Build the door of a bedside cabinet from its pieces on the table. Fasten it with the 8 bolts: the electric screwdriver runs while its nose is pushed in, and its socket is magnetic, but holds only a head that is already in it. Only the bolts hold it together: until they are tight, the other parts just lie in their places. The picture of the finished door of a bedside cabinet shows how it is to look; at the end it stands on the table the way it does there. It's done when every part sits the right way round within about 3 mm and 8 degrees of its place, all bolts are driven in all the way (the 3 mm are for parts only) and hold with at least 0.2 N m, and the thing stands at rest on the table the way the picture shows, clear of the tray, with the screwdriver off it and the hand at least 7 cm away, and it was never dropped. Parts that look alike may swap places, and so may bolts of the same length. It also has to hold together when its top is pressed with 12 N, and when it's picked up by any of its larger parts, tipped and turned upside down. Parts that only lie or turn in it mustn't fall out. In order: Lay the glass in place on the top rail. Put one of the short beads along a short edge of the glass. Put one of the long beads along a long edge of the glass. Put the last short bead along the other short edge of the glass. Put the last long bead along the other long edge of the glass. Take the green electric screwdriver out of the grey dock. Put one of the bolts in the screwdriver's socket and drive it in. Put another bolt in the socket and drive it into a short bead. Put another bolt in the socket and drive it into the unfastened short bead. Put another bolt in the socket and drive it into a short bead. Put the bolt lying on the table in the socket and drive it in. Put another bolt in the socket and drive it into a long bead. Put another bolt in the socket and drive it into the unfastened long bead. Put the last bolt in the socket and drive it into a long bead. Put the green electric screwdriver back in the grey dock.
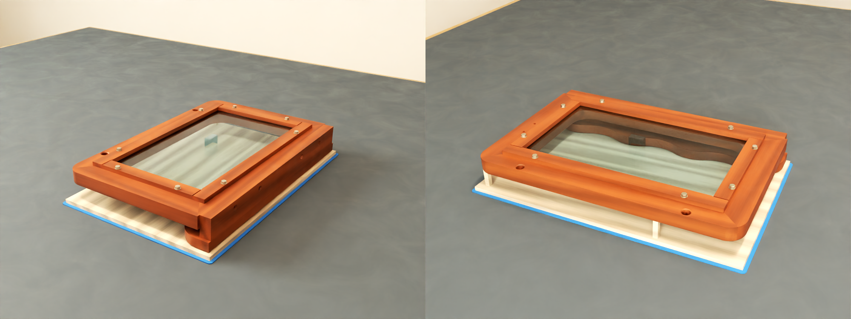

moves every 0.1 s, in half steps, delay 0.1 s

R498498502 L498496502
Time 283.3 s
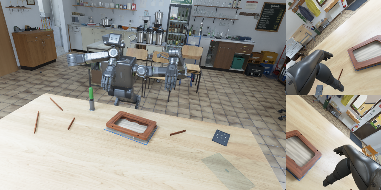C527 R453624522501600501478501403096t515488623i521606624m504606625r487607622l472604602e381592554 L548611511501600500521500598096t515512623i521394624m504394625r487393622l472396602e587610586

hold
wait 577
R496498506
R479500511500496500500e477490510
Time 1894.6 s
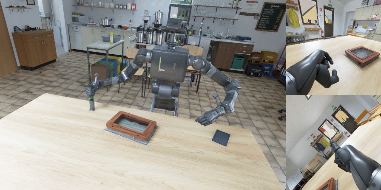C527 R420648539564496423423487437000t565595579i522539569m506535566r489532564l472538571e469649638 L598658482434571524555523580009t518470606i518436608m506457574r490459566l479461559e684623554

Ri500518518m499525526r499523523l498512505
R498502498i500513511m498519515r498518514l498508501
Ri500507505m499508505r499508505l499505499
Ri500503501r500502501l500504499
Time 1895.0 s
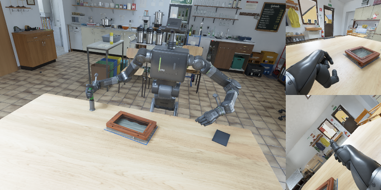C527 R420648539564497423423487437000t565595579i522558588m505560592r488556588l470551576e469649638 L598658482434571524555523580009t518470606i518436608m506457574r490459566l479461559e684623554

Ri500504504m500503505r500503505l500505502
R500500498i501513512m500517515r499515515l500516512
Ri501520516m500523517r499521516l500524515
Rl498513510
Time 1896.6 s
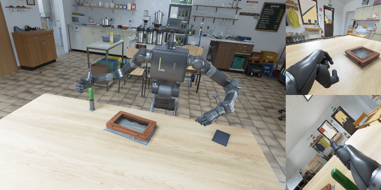C527 R401637547564496423423487437000t565595580i523580605m505584611r487579605l468569592e458642636 L598658482434571524555523580009t518470606i518436608m506457574r490459566l479461559e684623554

R476474504
R486484501
hold
hold
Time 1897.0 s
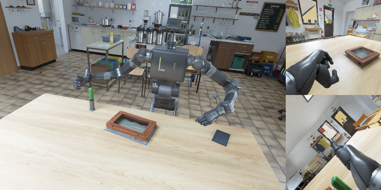C527 R399635548564496423423487437000t565595580i523580605m505584611r487579605l468569592e456641635 L598658482434571524555523580009t518470606i518436608m506457574r490459566l479461559e684623554

hold
hold
hold
hold
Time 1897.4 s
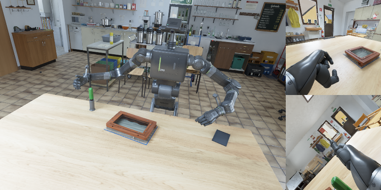C527 R399635548564496423423487437000t565595580i523580605m505584611r487579605l468569592e456641635 L598658482434571524555523580009t518470606i518436608m506457574r490459566l479461559e684623554

hold
hold
hold
hold
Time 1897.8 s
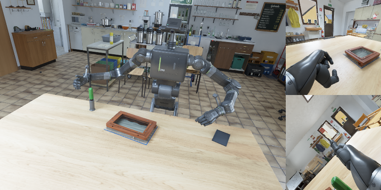C527 R399635548564496423423487437000t565595580i523580605m505584611r487579605l468569592e456641635 L598658482434571524555523580009t518470606i518436608m506457574r490459566l479461559e684623554

done
